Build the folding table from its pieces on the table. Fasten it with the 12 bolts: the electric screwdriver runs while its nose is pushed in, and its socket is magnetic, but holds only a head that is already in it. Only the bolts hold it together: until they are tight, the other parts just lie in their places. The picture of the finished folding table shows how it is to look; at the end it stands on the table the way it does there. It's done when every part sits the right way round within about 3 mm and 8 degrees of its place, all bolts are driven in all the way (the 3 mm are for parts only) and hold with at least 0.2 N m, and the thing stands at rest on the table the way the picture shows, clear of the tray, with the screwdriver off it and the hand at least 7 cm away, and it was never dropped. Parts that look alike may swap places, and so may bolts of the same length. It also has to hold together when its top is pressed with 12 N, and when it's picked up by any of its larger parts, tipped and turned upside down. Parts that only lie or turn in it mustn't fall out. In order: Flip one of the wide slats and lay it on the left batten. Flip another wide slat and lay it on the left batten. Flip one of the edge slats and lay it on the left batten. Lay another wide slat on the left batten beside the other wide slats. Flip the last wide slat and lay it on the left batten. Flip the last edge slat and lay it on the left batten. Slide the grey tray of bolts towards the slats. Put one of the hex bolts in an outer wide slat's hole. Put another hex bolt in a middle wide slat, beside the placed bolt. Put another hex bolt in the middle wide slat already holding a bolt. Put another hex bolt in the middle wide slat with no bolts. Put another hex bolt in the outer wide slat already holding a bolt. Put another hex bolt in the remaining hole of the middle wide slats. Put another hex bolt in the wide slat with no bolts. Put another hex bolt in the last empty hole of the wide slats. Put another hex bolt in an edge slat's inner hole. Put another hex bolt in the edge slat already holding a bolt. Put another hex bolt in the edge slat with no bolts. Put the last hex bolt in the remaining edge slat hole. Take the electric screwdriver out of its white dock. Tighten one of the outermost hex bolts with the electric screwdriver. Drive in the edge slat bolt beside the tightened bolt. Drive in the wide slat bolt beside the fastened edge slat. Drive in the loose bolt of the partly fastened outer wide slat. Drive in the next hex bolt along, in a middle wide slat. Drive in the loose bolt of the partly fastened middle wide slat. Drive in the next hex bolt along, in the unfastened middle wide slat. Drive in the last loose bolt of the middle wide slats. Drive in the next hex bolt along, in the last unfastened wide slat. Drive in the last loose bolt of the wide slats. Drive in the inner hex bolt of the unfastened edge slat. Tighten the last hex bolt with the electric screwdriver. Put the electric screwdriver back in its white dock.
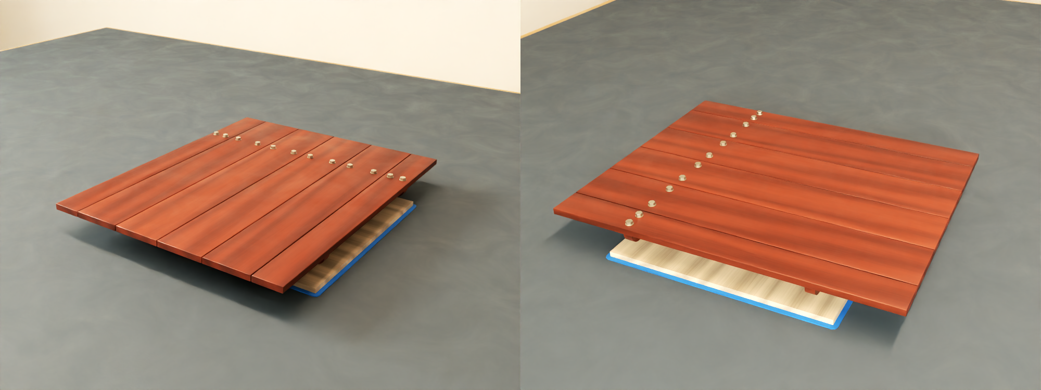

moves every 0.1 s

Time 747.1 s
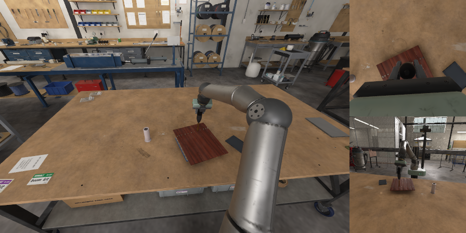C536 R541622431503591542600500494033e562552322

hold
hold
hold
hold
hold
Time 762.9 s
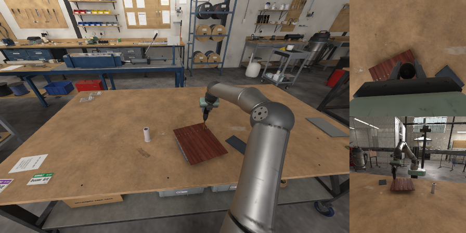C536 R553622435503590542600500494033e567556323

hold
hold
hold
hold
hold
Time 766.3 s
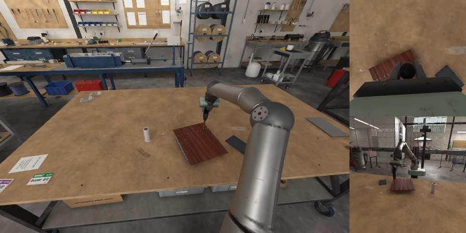C536 R553621435503591542600500494033e567556323

R501489500
R502485500
R505490501
R508496503
R509499503
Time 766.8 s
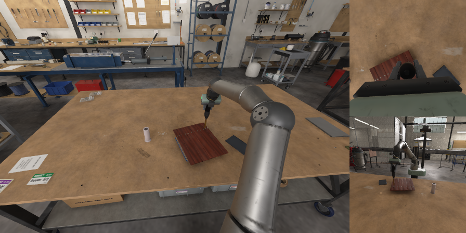C536 R555617436503591542600500494033e567556323

R507501502
R504502502
R502502501
R500502500
R500502499
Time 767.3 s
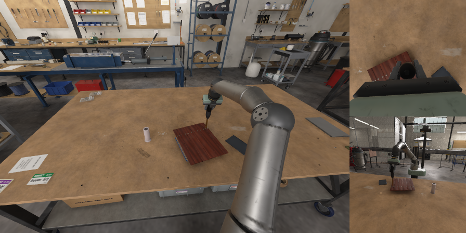C536 R557618437503591542600500494033e568557324

R500501499
R500501500
hold
R500501500
R500502499
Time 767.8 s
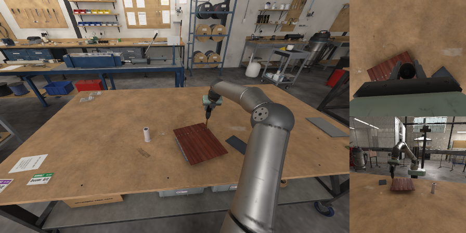C536 R557619437503591542600500494033e568557324

R500503499
R500504499
R500506499
R500507499
R500507500
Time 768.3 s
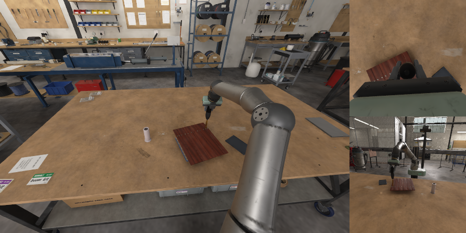C536 R557620437503590543600500494033e568557324

hold
hold
hold
hold
hold
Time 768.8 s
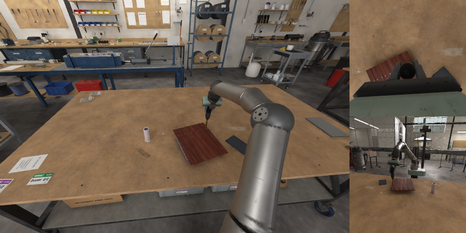C536 R557620437503590543600500494033e568557324

hold
hold
hold
hold
R500504500
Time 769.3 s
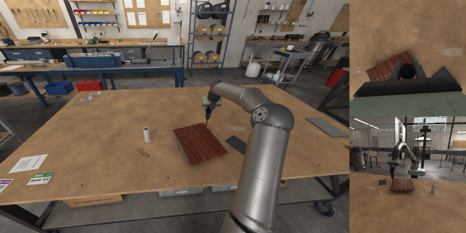C536 R557621437503590543600500494033e568557324

R500505500
hold
hold
hold
hold
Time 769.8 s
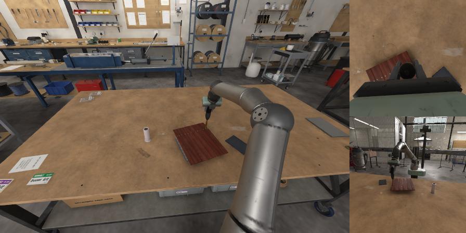C536 R557621437503590542600500494033e568557324

hold
hold
hold
hold
R500505500
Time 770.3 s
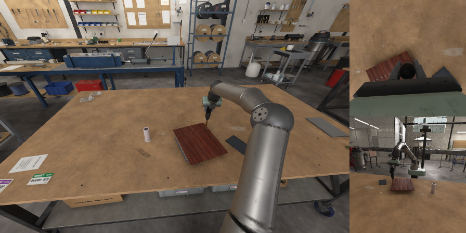C536 R557621437503590542600500494033e568558324

hold
R500504500
hold
hold
hold
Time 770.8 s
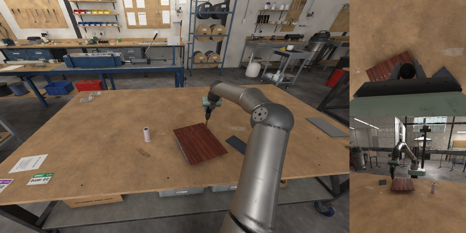C536 R557621437503590542600500494033e568558324

R500504500
hold
hold
hold
R500504500
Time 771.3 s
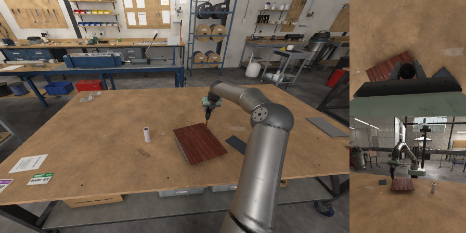C536 R557621437503591542600500494033e568558324

hold
hold
R501504500
hold
R500504500
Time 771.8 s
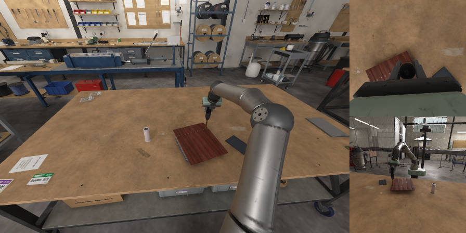C536 R557621437503591542600500494033e568558324

R500504500
hold
R501504500
hold
hold
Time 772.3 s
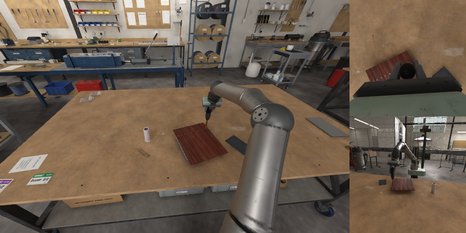C536 R557622437503591542600500494033e568558324

hold
hold
hold
hold
hold
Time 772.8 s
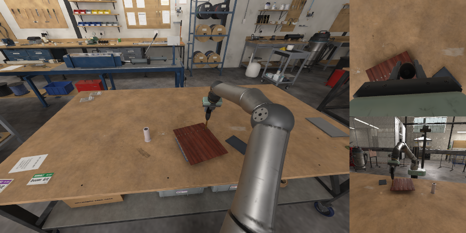C536 R557622437502590542600500494033e568558324

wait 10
R500502500
R500499500
R500495500
R500490500
R502486500
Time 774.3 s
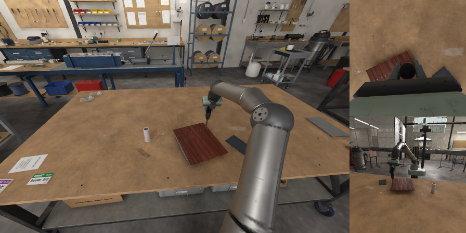C536 R557620437503591542600500494033e568557324

R504489501
R506496502e506504501
R507500501
R506501502
R503501501
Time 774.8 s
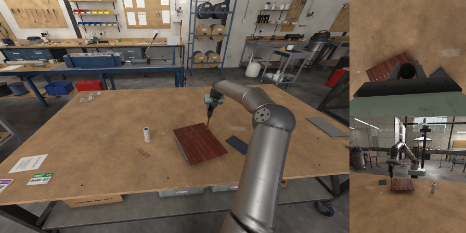C536 R560618438503591542600500494033e570559324

R501502500
R501502500
R501502500
hold
R500500499
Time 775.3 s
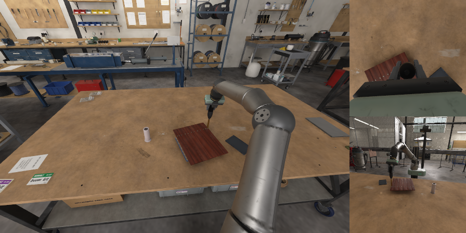C536 R561619438503591542600500494033e570559324

R500500500
R500501500
R500502500
R500503500
R499504500
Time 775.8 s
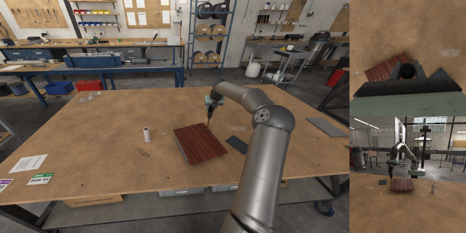C536 R561619438503591542600500494033e570559325

R499505500
R499506500
R500506500
hold
R500505500
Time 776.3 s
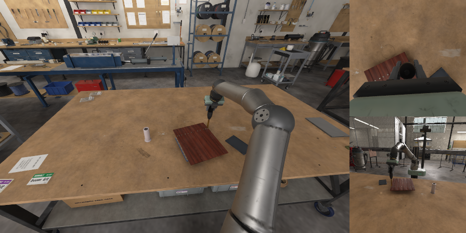C536 R561620438503591542600500494033e570559325

hold
hold
R500505500
hold
hold
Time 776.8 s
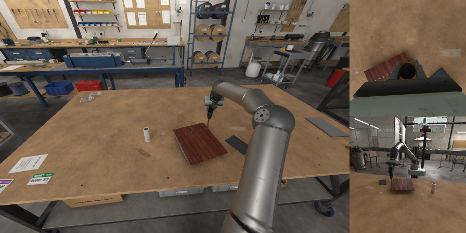C536 R561620438503590543600500494033e570559325

R500505500
hold
hold
R500505500
hold
